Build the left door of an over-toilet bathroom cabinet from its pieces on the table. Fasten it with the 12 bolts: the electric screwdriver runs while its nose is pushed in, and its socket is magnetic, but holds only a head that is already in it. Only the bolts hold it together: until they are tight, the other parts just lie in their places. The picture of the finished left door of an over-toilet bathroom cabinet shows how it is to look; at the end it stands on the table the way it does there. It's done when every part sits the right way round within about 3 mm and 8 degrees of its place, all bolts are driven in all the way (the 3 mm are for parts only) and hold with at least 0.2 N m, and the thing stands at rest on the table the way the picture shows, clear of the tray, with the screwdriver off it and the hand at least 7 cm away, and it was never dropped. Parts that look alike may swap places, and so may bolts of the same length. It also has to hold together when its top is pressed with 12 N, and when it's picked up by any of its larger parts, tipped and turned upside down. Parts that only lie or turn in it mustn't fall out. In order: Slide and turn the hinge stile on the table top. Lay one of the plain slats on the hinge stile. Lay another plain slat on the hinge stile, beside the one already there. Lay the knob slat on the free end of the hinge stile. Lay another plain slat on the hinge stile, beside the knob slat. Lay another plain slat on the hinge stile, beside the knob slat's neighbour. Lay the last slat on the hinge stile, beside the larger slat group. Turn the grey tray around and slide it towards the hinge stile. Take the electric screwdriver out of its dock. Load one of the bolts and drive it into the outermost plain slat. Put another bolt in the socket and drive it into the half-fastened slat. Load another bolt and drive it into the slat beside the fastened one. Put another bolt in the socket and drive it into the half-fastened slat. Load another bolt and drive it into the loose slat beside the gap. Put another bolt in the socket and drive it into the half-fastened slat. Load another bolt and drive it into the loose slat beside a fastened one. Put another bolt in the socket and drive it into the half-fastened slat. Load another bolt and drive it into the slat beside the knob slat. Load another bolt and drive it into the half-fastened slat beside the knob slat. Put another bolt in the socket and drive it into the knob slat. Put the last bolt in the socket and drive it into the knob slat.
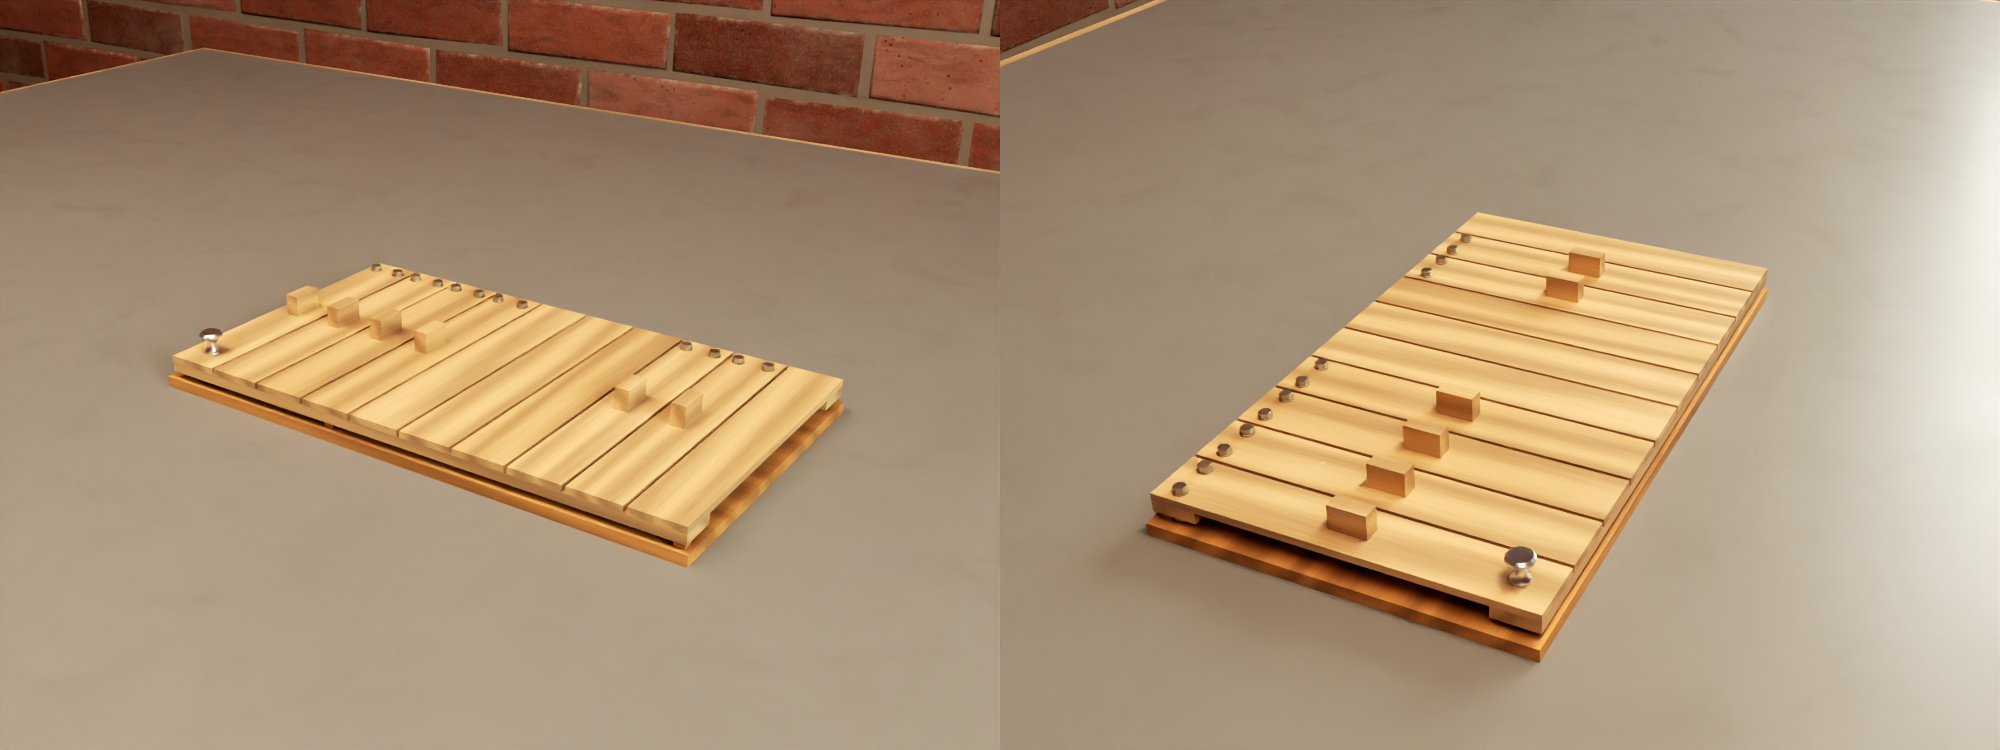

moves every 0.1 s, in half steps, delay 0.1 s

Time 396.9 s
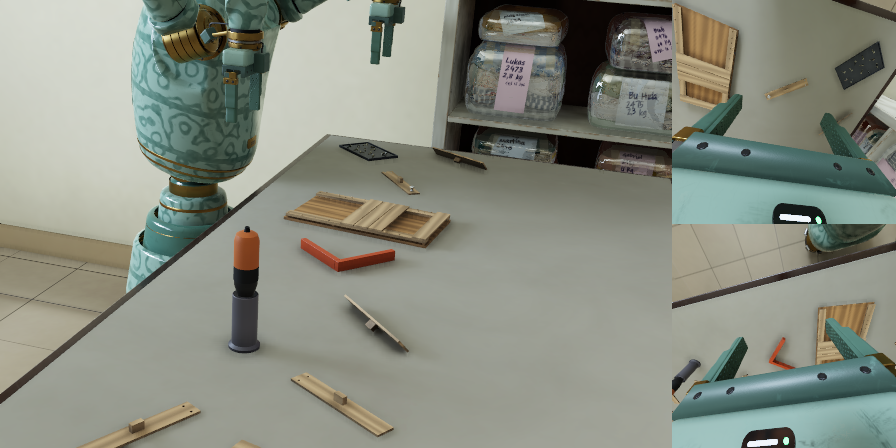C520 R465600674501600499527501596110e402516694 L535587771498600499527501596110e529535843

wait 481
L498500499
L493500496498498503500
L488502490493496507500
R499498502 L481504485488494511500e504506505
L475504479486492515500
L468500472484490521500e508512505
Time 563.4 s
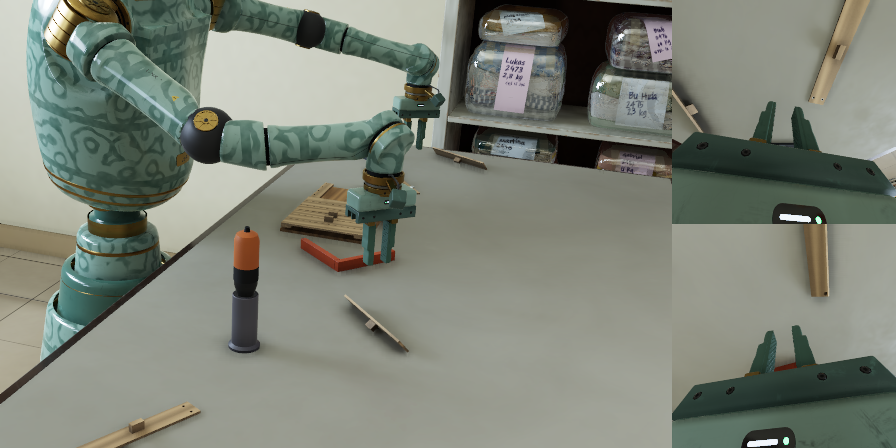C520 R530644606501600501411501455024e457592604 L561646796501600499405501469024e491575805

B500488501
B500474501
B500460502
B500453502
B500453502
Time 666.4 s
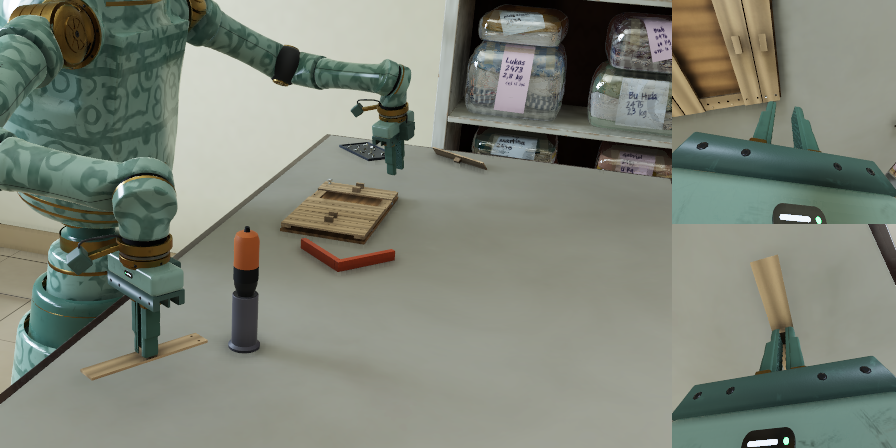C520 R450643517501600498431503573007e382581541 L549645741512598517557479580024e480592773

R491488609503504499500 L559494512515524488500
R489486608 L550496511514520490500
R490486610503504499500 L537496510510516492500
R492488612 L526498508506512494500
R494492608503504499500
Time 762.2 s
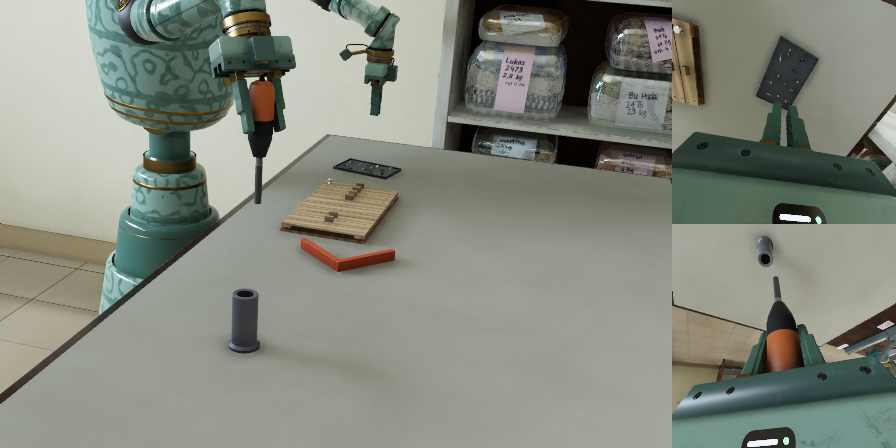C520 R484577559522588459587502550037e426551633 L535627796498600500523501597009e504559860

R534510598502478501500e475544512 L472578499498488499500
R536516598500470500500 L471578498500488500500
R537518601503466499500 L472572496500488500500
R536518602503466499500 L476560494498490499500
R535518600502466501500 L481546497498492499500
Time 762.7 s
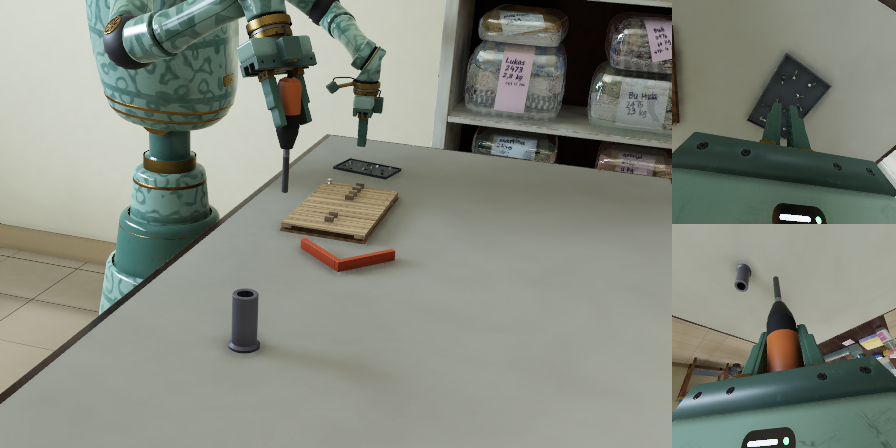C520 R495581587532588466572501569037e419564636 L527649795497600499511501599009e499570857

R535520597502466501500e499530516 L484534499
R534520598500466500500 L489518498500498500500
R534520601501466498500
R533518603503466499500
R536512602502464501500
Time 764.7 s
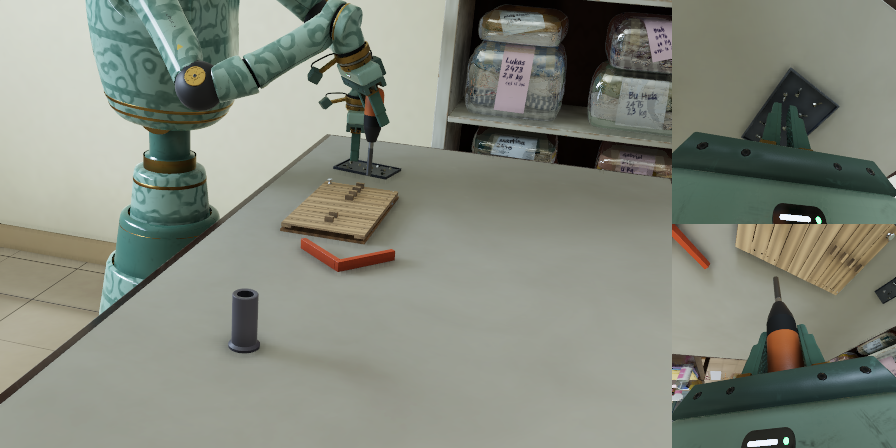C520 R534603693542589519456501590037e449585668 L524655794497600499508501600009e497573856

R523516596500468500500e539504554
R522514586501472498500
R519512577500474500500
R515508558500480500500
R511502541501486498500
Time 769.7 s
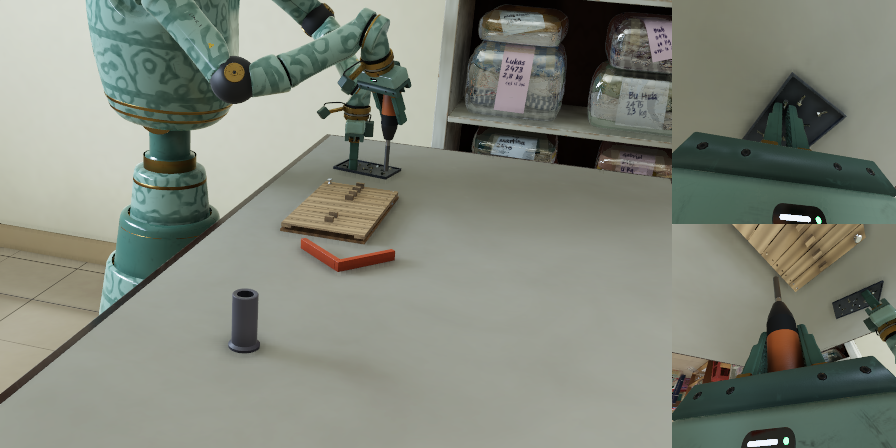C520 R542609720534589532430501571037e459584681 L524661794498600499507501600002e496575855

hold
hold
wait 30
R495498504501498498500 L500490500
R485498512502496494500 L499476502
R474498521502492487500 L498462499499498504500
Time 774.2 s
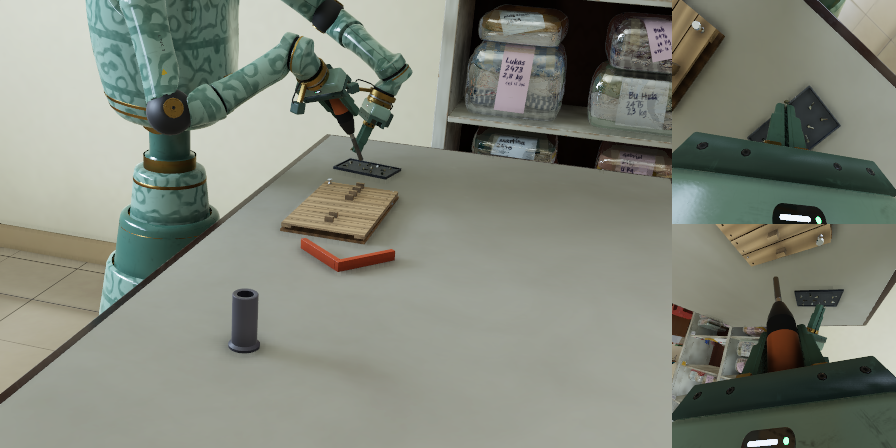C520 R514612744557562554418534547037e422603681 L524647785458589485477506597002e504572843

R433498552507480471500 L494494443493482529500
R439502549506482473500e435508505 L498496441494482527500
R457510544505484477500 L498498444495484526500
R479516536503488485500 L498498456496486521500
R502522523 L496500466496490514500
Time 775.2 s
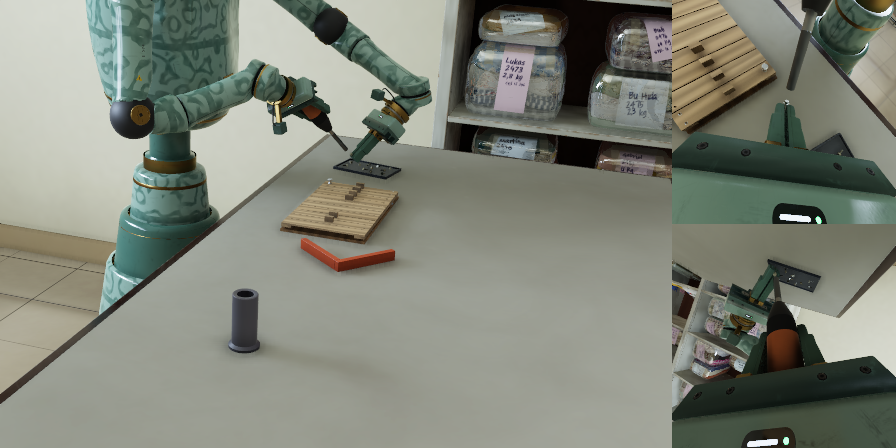C520 R502617759560544566423553535037e410606684 L522646766436570469456500590002e505575822

hold
hold
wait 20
L497496498503500495500
L492494497505500489500
L491492496507500486500
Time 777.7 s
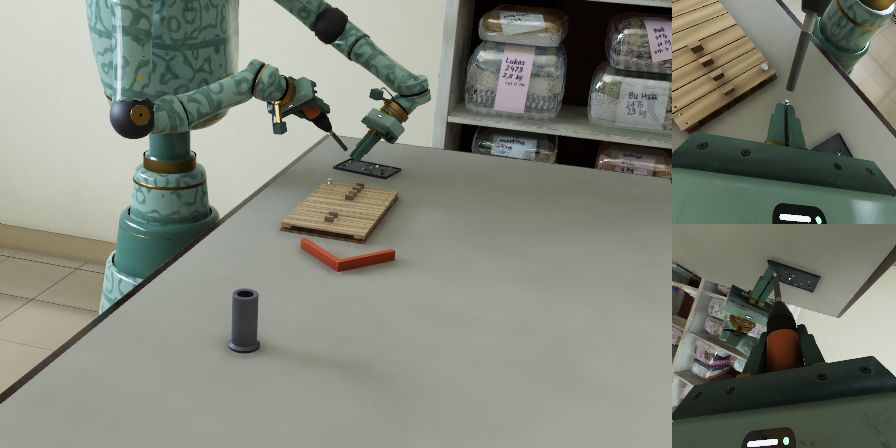C520 R502617759560544566423553535037e410606684 L521645765439574470457501590002e505574825

L491490496507500486500
L491486496505500489500
L489488495502500494500
L489488498
L489488498
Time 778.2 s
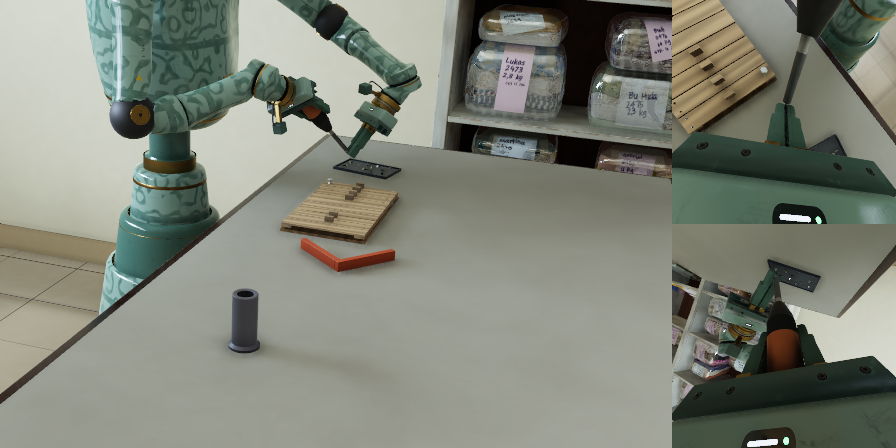C520 R501616759560544567423552535037e410605684 L519643765446580473457501590002e506573832

L488486492
L488488492498500506500
L488490492492500519500
L488492492487500527500
L491494492488500518500
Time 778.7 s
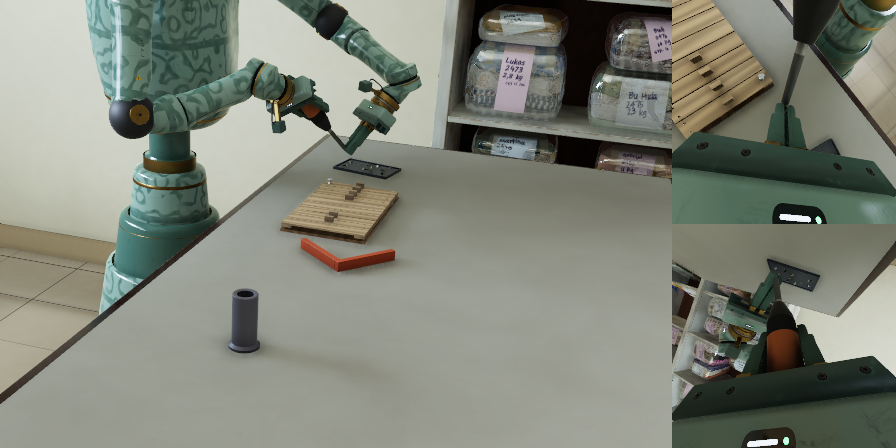C520 R501616759560544567423553535037e409605683 L517641764439573471456500590002e506573830

L494494491
hold
L494492494
hold
L495494497498500503500
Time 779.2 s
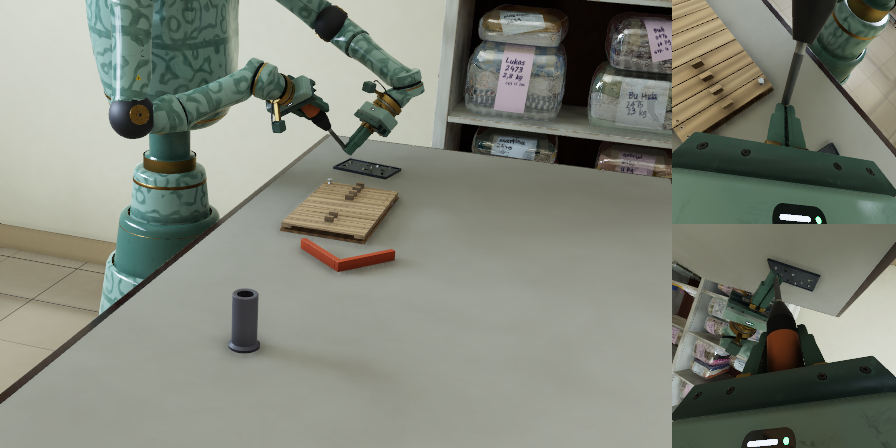C520 R501616759560544567423553535037e409605683 L517641764437572469456500590002e505574829

L498498496
L499500497498500503496
L501502498
L501502498
L498500499
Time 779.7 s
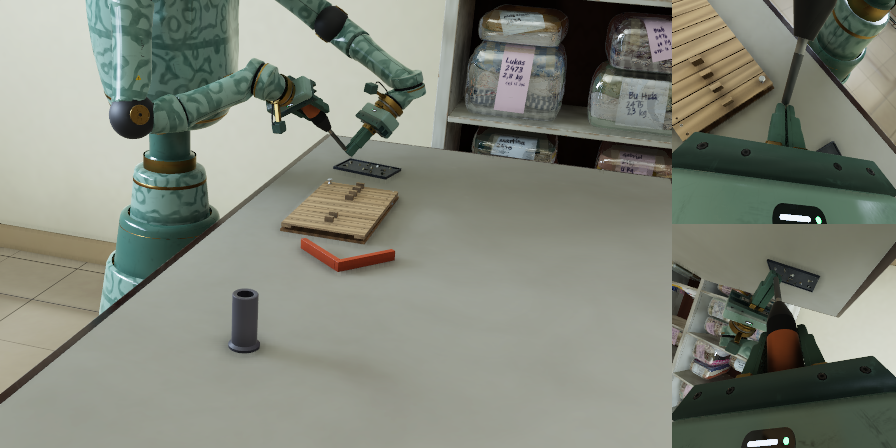C520 R501616759560544567422552535037e409605683 L518642764437571469456500590001e505574828

hold
L497498498
hold
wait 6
L503502499
L509510504
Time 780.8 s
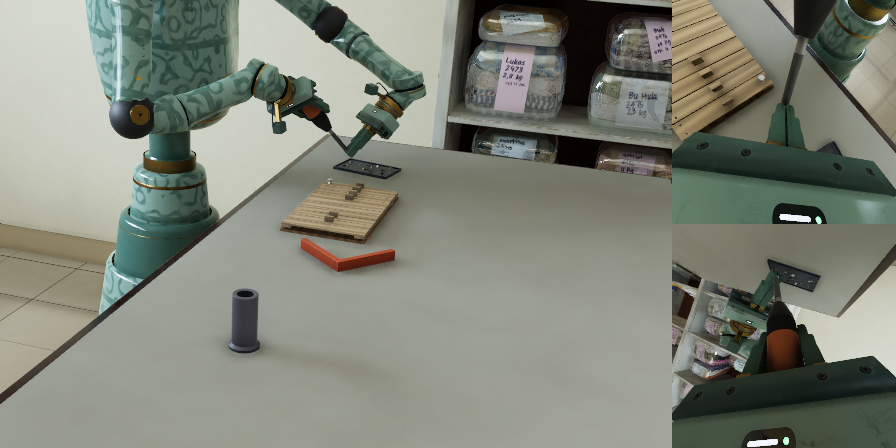C520 R501616759560544566423553535037e410605684 L518643764437571469456500590000e505574827

L514514507499502502500
R500498500 L513512506
L508506503498500499509
L502504501
hold
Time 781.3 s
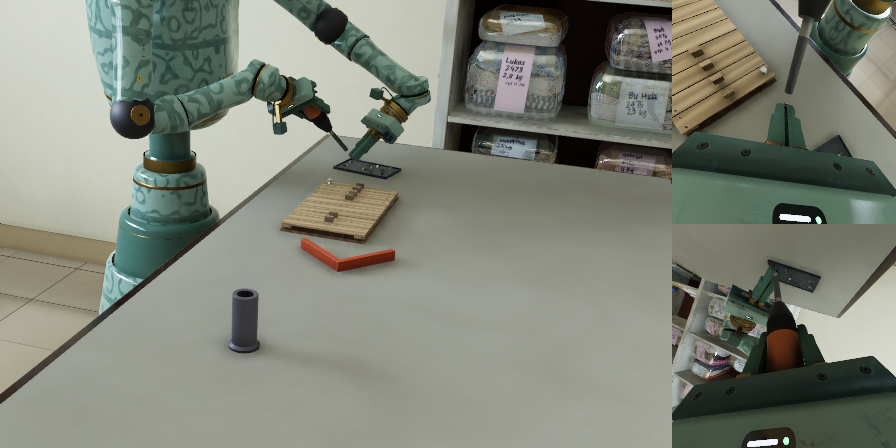C520 R502617759560544566423553535037e410606684 L521645765436570468457501590002e505575823

hold
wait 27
L498498499
L495492497
L492486495
L492486495
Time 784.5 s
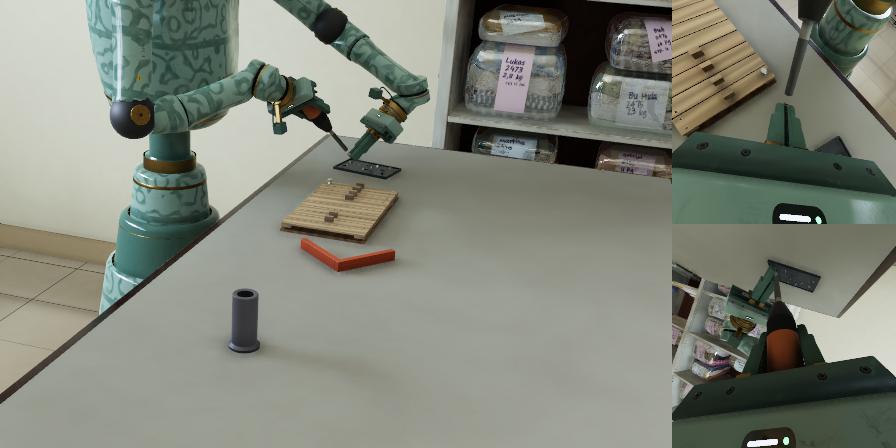C520 R502617759560544566423553535037e410606684 L520644765436570468457501590002e505574824

L491486496
L491486496
L492488495
L492490495
L490490493499500502509
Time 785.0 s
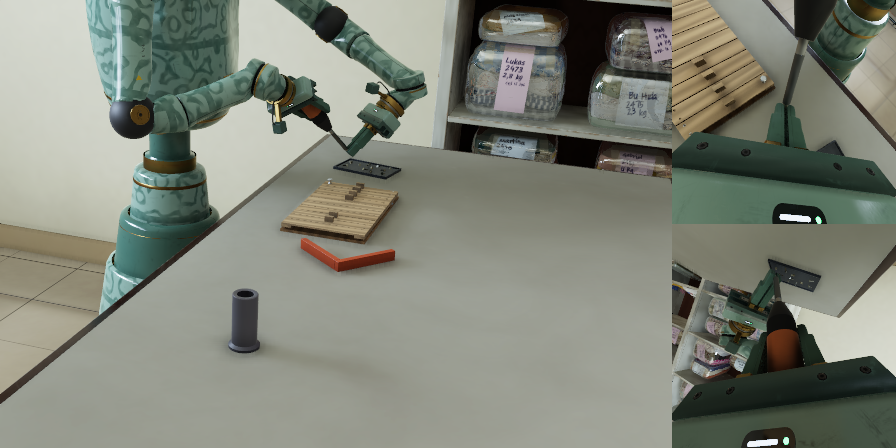C520 R502616759561544566423553535037e410605684 L519642764436571469457501590002e505574827

L491490492
L491490492
hold
L494496494
hold
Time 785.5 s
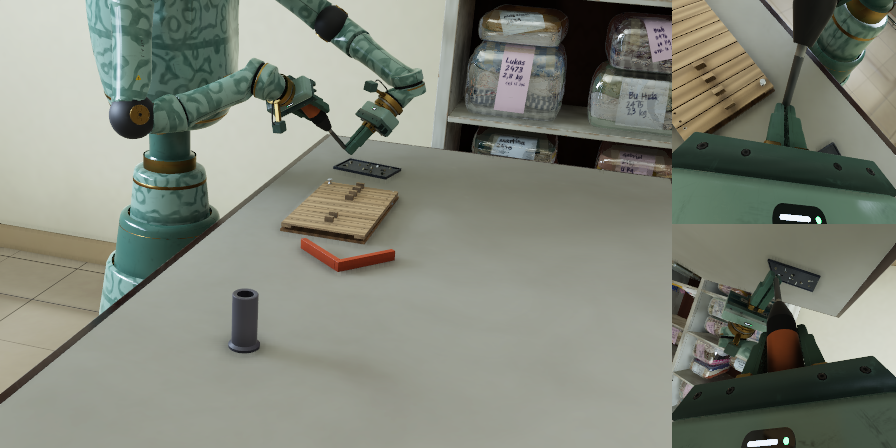C520 R501616759560544566423553535037e409605683 L518641764437571469457501590003e506574828

L496492495499500502500
L493494496
hold
L496500495
L502502497
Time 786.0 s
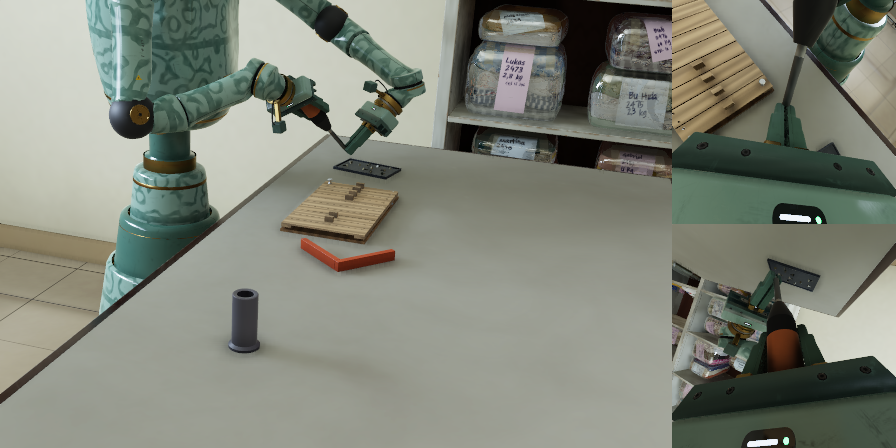C520 R501616759560544567423553535037e409605683 L518641764436571469457500590003e506574828

L504506498
L504504498
hold
L500500500
hold
hold
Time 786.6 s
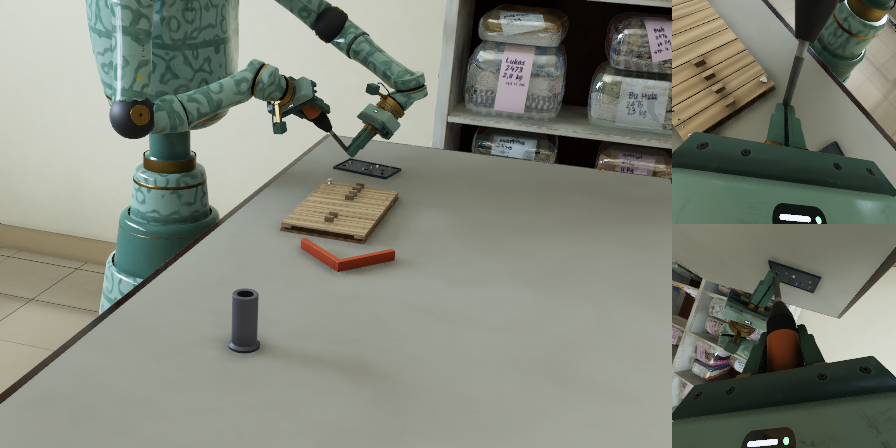C520 R502617759561544566423553535037e410606684 L519642764436570469457501590002e505574826

L500498500
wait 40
L500500500500500500514
L498500499500500500506
R498498499500498500500
L502496501
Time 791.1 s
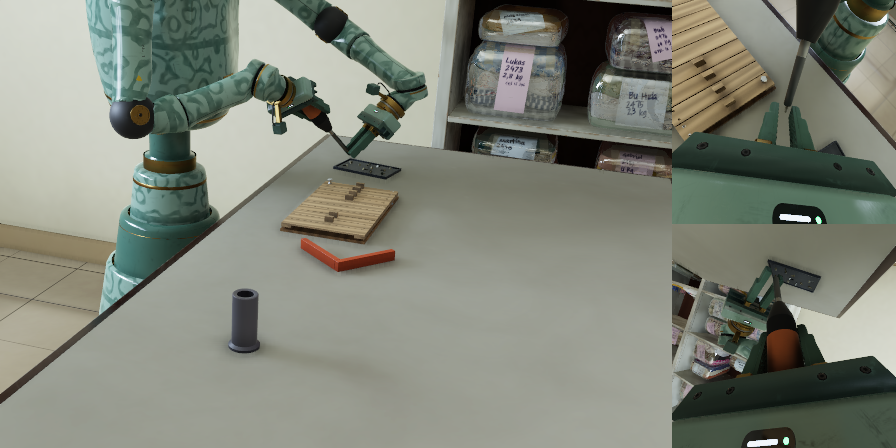C520 R502617759560544566423553535037e410605683 L519642764436570469457501590007e505574826

R497494498 L507492504
R489488498 L512486508
R483480494 L517480511501498498500
R486478481499502502500 L516480515504494498500
R495480463498506506500 L511488519509488494500
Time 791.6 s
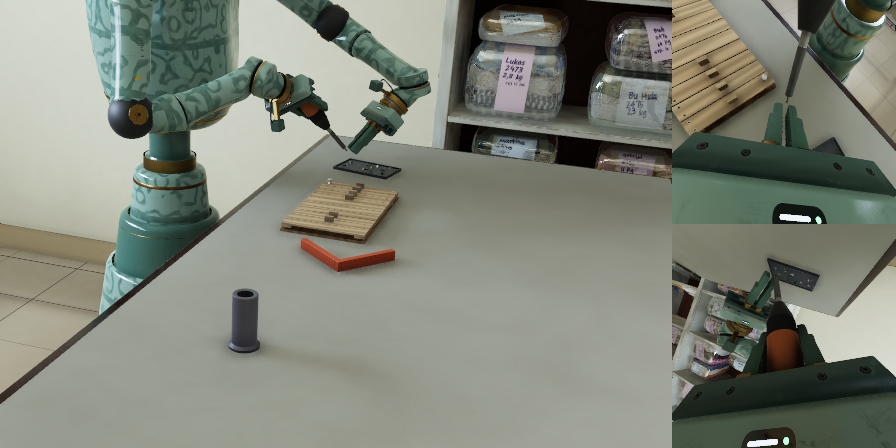C520 R499614758560545566423553535037e408605682 L522639765437571469456500590007e507572828

R510488444498510513500 L506496523513480492500
R522498433498512518500 L505500529514476490500
R532500425497512519500e525484466 L504502534517474489500
R537500421496514521500 L503504535518472488500
R536498419496516521500 L503506535518472488500
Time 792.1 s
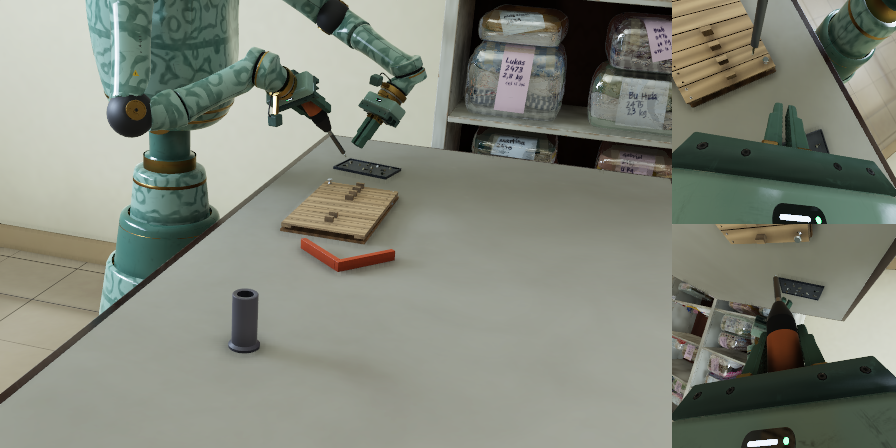C520 R504613742559555560419542542037e413601673 L524639773450580467439494579007e505569842

R535500418496516521500 L502510537518472488500
R533502416496516521500 L502512537519472489500
R533502416496516521500 L504512538519472489500
R531504415496516521500e532474469 L505512537518474488500
R534504412496514521500 L506512538518474488500
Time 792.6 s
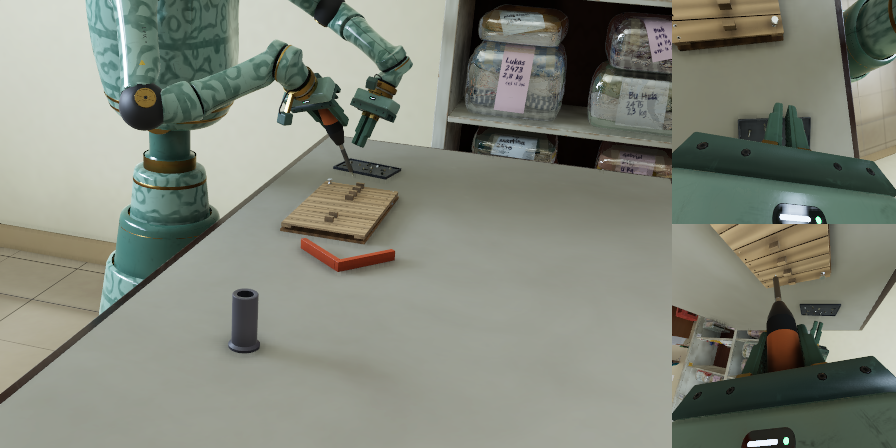C520 R513614719554568549419526552037e421594662 L525642782468590471420490559007e503566854

R534504412495514523500 L506514538518472488500
R534500412495516523500 L506518538519472486500
R531500415496516521500 L506520538519472486500
R532502418494516520500 L505520539519472489500e496490514
R534502419494516520500 L505522539519474489500
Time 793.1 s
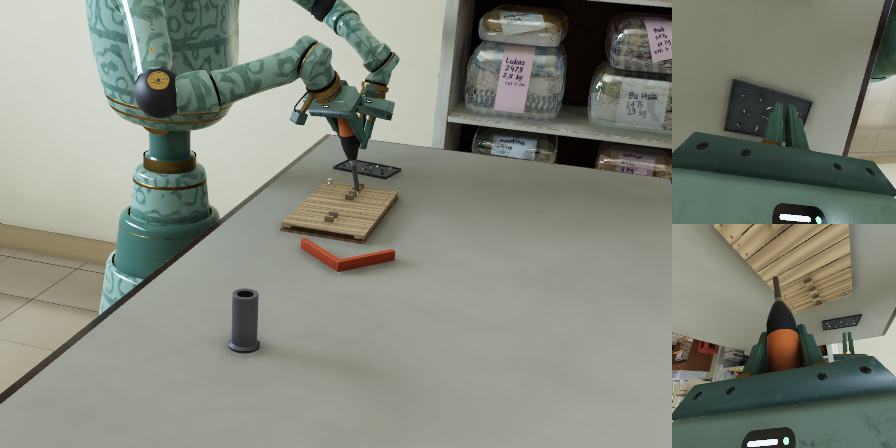C520 R522615696544580540423511563037e431585655 L528647793486597481406493534007e501564860

R533500421496514521500 L504526538518474488500
R528506432496512517500 L501526534517476489500
R524514449497510512500e531490508 L504522531514478490500
R515522469497506508500 L501516510510486492500e479534499
R505522489 L499510497507494493500e448580495
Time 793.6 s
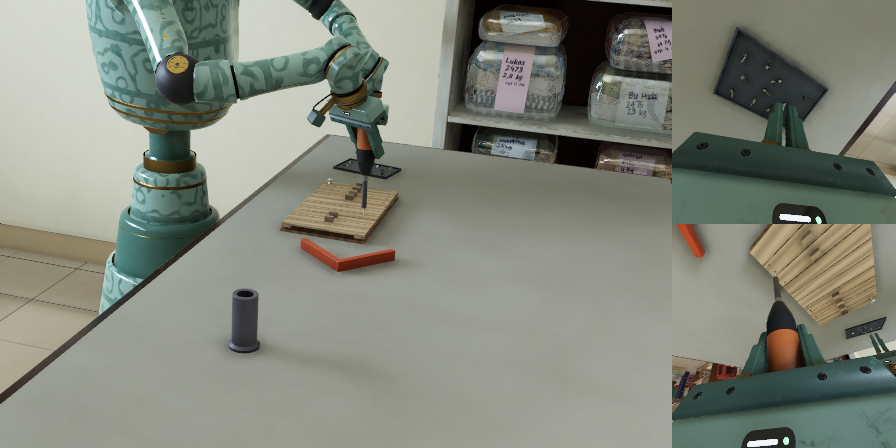C520 R530618678535588533429501571037e440580655 L529654802498600494401499512007e498567861

R499520497 L502508516506492494500e424598496
R497510501 L500506529507490497500e441564499
L500504519
hold
hold
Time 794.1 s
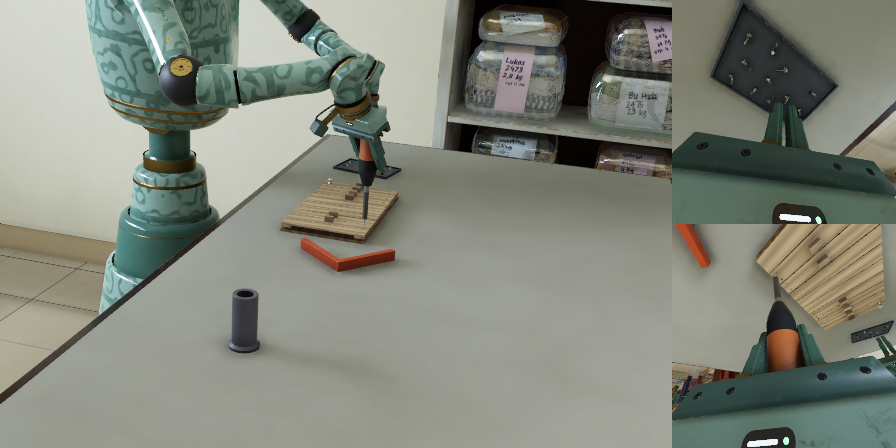C520 R530622678534588533429501571037e440581656 L530655804501600498400501507007e487581861

hold
hold
hold
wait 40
L499498502500500500503
R500500500 L497502501500504500500
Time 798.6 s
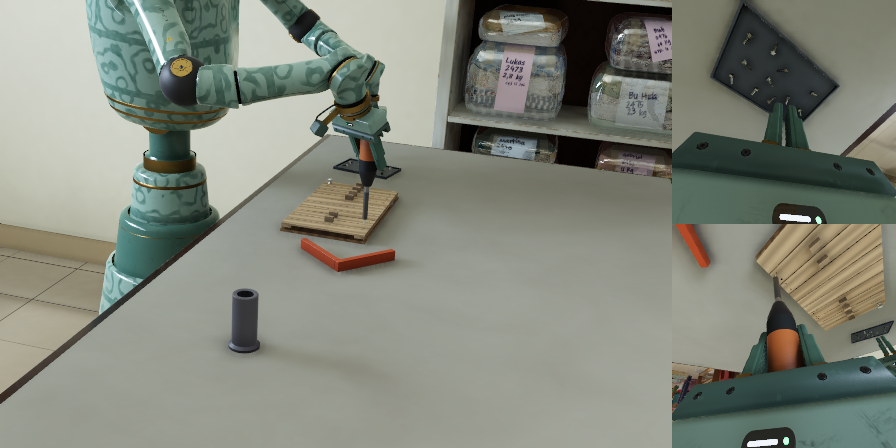C520 R530622678534588533429501571037e440581656 L530655804501600498400501507007e487581861

R499502502 L497506501500510500500
R499504502 L497512501499512502500
R499504502 L497512501497512501500
R499502502 L497510501498512499500
R499500502 L498508503500512500500
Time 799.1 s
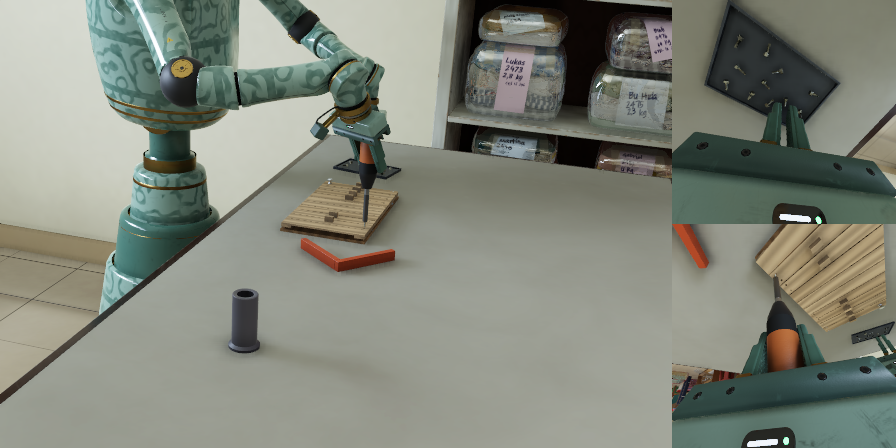C520 R530623678534588533429501571037e440581656 L529658804500600497401501516009e487581860

L499506502500508500500
L498506499
L498506499
L497506501
L499506502
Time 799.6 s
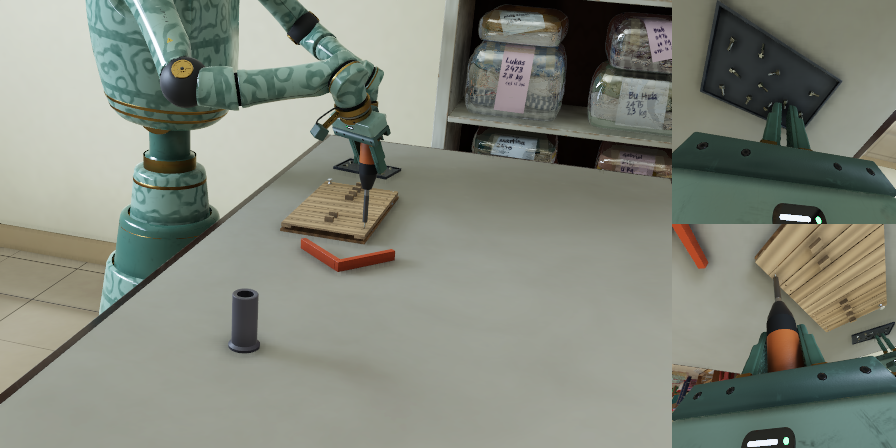C520 R530624678534588533429501571037e440582656 L529660804500600497402501520009e487582860

L499506502
L499506502
L497506501
L499498502
hold
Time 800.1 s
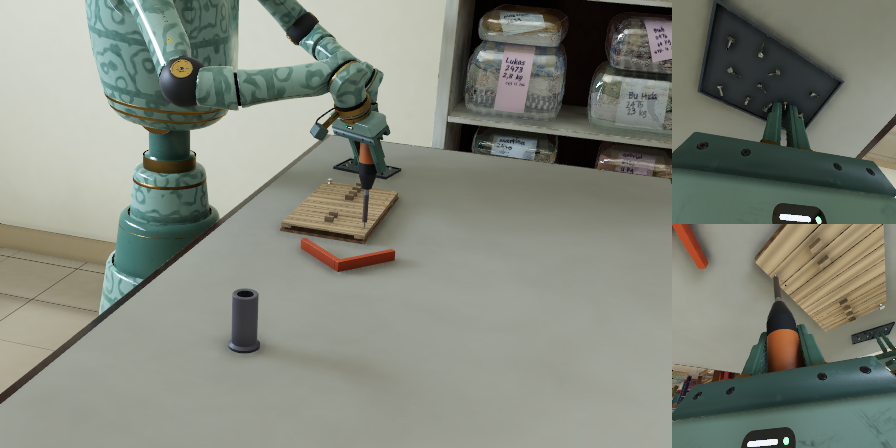C520 R530624678534588533429501571037e440582656 L529661805501600497402501520009e486582859

L500500500
hold
hold
hold
L500498500500500500497
hold
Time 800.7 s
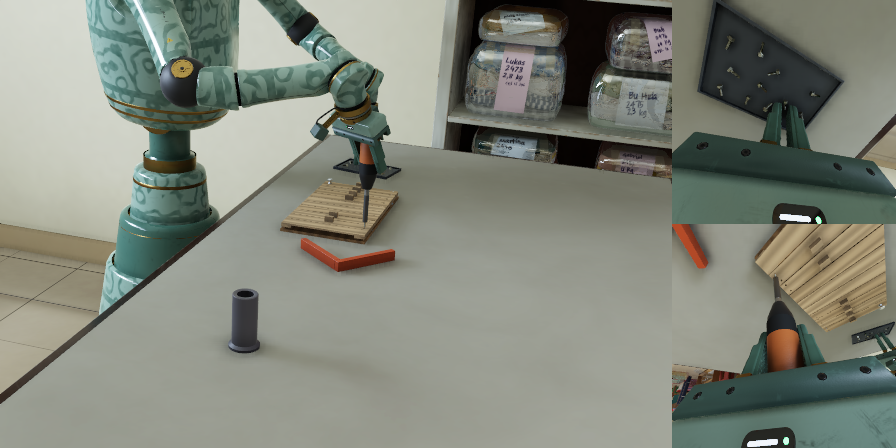C520 R530624678534588533429501571037e440582656 L529661805500600497402501520009e486582859

L500498500500500500497
hold
hold
L497498501500500500509
hold
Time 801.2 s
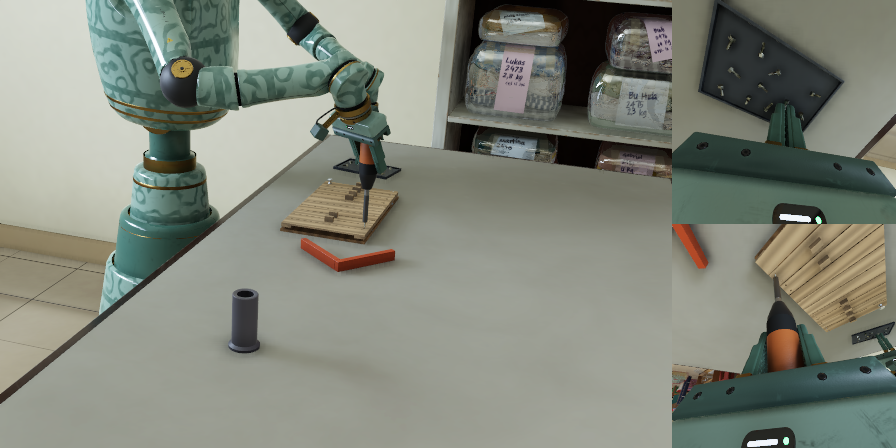C520 R530624678534588533429501571037e440582656 L529661805500600497402501520002e486582859

hold
L500500500
hold
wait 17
R497500501
R497504501
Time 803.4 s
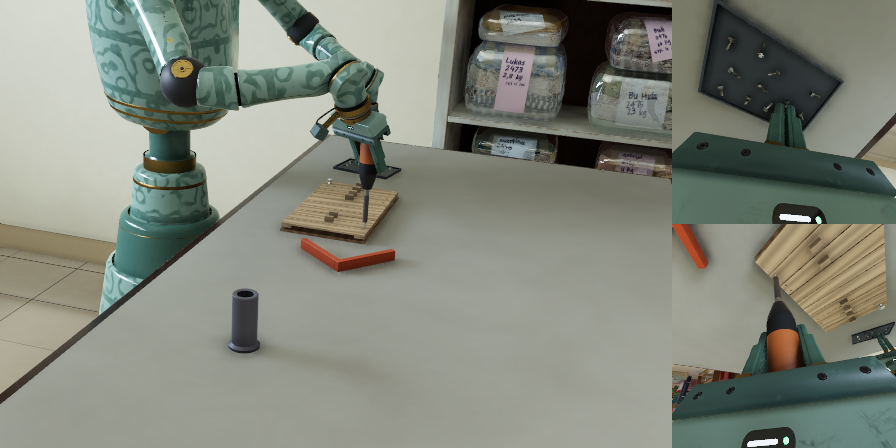C520 R530624678534588533429501571037e440582656 L529661805500600497402501520002e486582859

R498508499
R500510500
R499508502
hold
hold
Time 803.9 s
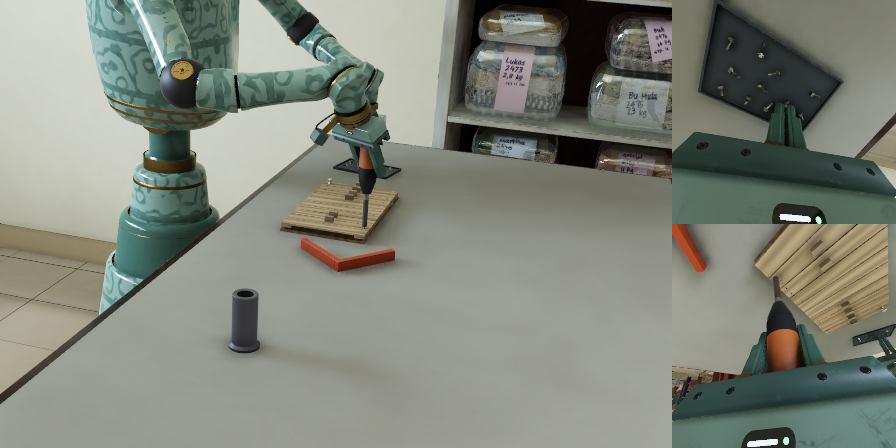C520 R530626678534588532429501571037e439582657 L529661805500600497402501520002e486582859

R498500499
hold
Re501494496 L499496502500500500490
R500504500 L497484501
R500508500 L497470498
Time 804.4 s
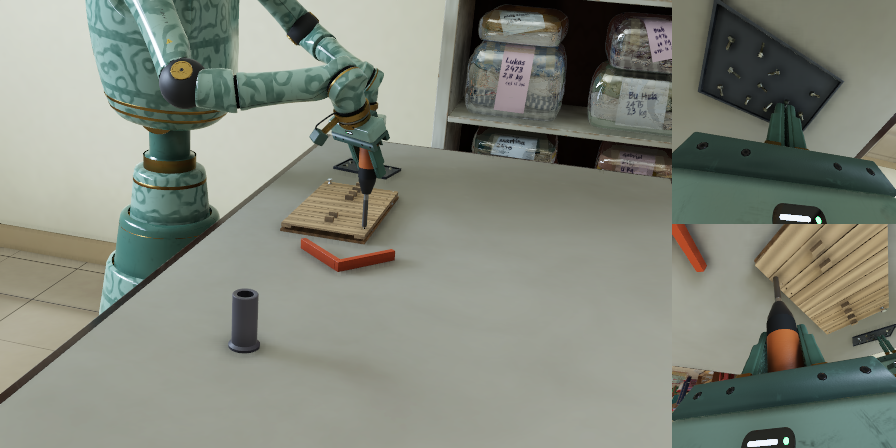C520 R530626678534588533429501571037e439582657 L529660805500600497402501520002e486581860

L497454491497502501500
R500506500 L496448476494502501500
R500508500 L496460445489500502500
L494478415482500505500
L490492402478500505500
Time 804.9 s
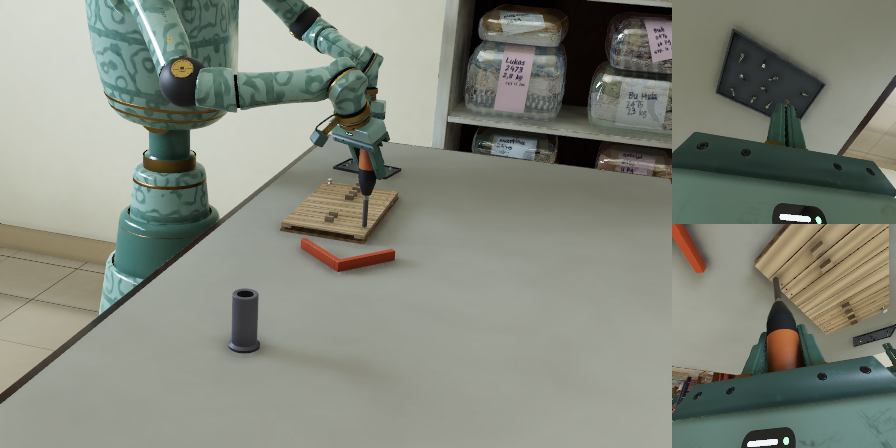C520 R530627678534588533429501571037e440582657 L528650799500600493402501521002e488579860

R497508501 L486498400478500505500
L481500397478500505500
L482498393476500504500
R500508500 L483498394476500504500
L486498398476500504500
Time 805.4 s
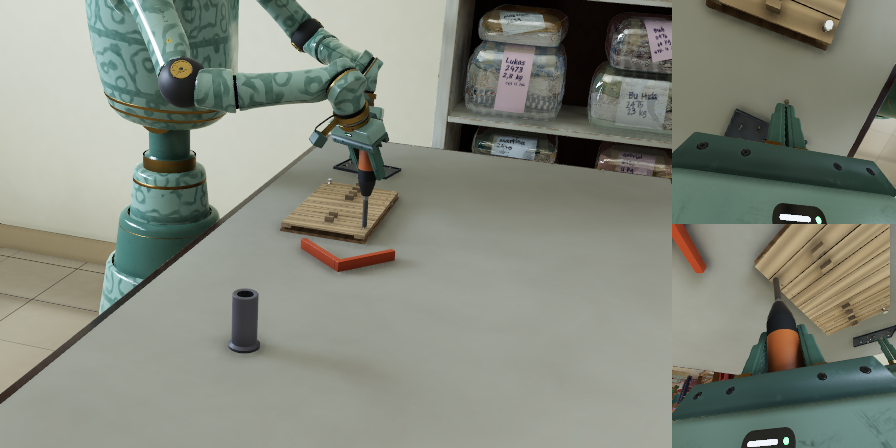C520 R530627678535588532429502571037e439582657 L524649771495596473402501521002e490586847

L484498401476500504500
L482498403476500504500
R500508500 L484496401476500504500
L484494401478500505500
L485496406479498503500
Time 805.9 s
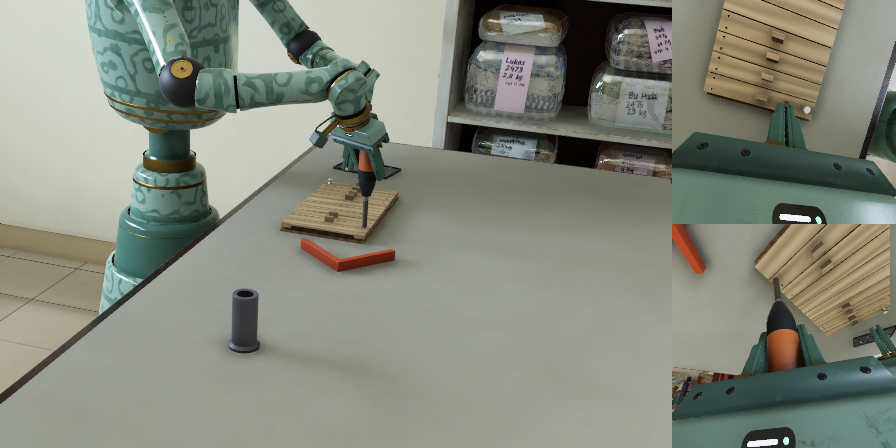C520 R530627678534588533429501571037e440582657 L518648741490587452402500521002e488592829

R499508502 L488502420482498502500
L492518450487500501500
L498532477493500500500
R500508500 L501532496
L500524500
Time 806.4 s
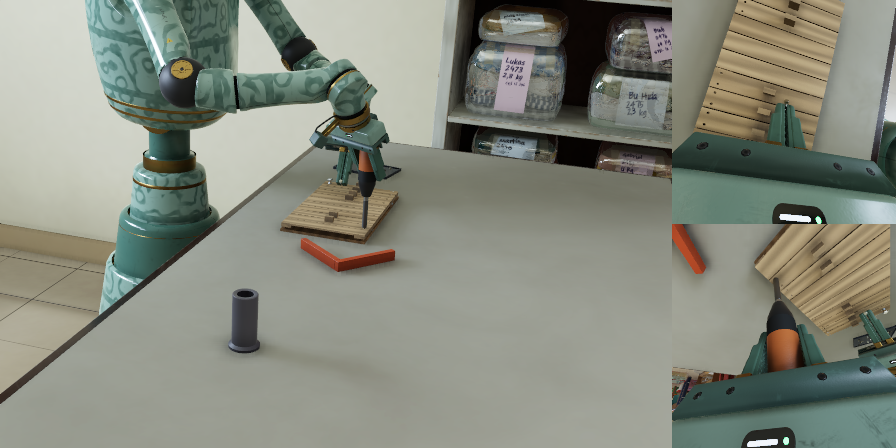C520 R530628678534588532429501571037e439582657 L516651727488581442402501521002e486594820

L499516497
L499514497
R499508502
hold
R500510500
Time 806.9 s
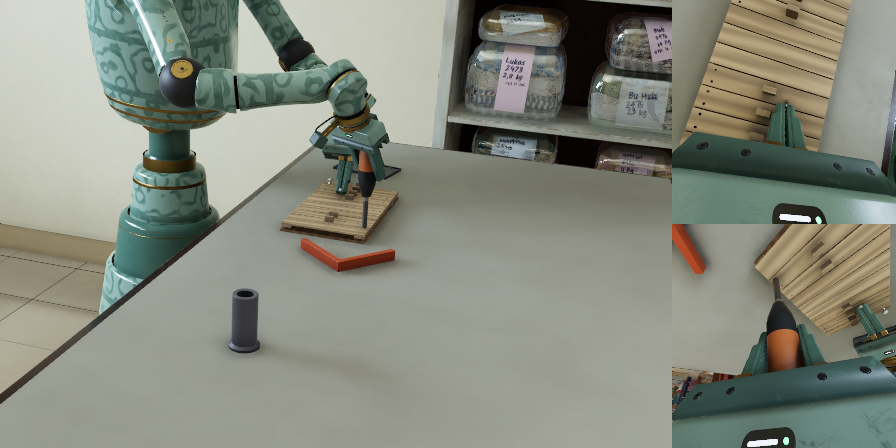C520 R530628678535588532429502571037e439582657 L516655726489580442402501520002e485595818

hold
hold
L502506501
L502508501
hold
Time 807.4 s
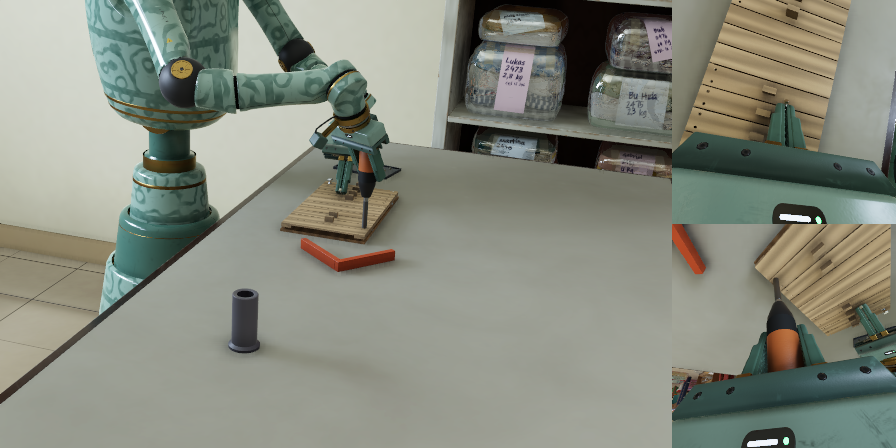C520 R530628678535588533429502571037e439582657 L516655726489580441402501520002e485594818

hold
hold
R500510500
hold
hold
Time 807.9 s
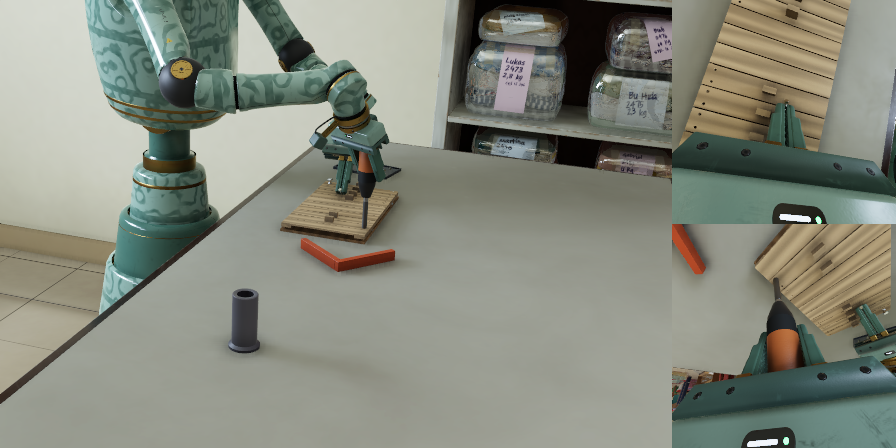C520 R530628678535588533429502571037e439582657 L516655726489580441402501520002e485594818

hold
hold
R500510500
hold
hold
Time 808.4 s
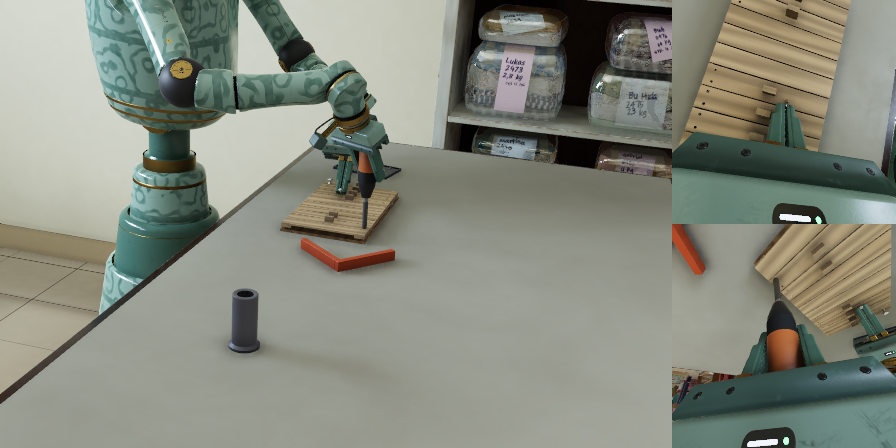C520 R530628678535588533429502571037e439582657 L516655726489580441402501520002e485594818

hold
hold
R500510500
hold
hold
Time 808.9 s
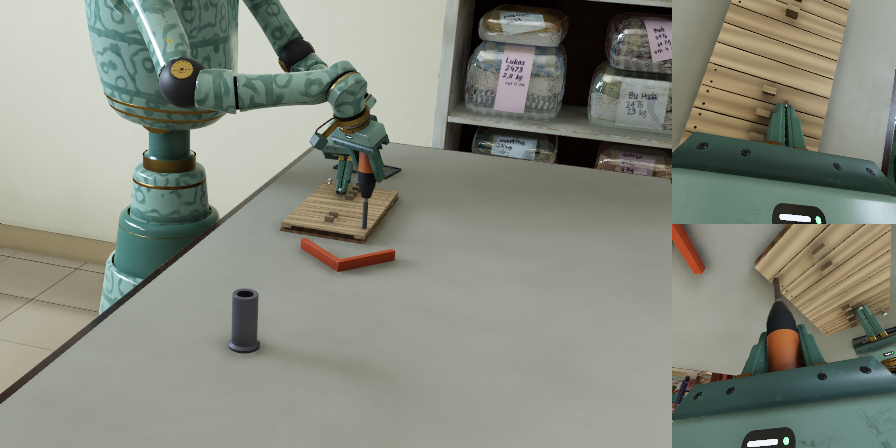C520 R530628678534588533429502571037e439582657 L516655726489580441402501520002e485594818

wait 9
R500506500
R500498500
R500492500
R500490500
R500486500
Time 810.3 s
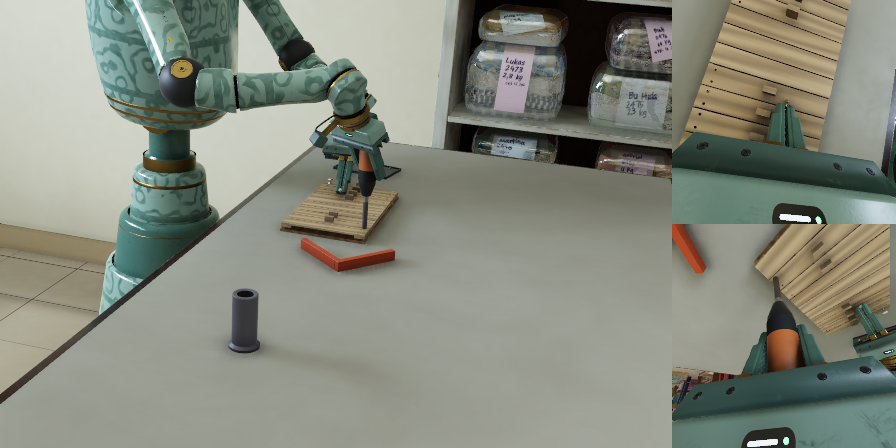C520 R530627678535588532429502571037e439582657 L516655726488580441402501520002e485595818

R500480500
R500482500 L501508503
hold
hold
hold
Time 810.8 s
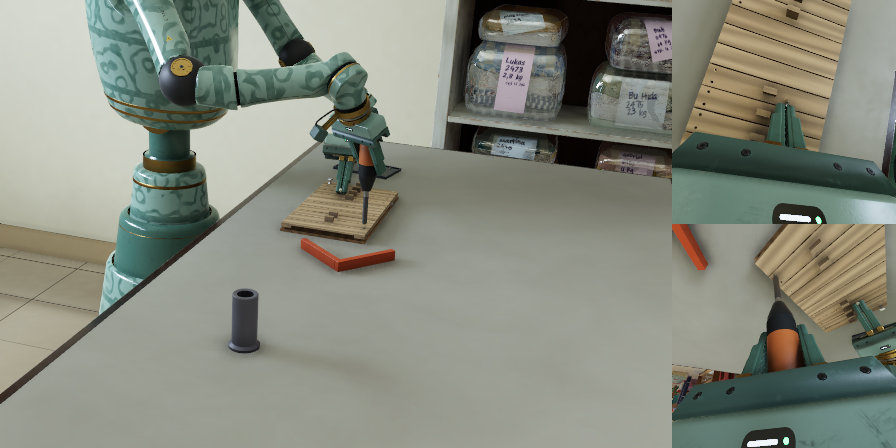C520 R530625678534588533429501571037e440581656 L516655726489580441402501520002e485594818

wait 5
R499486502 L501500506
R501474506502500501500 L501490506
R498470525508502503500 L501478506
R494476549516506505500 L498466506500498500500
R493484572522508507500 L499466521497494501500
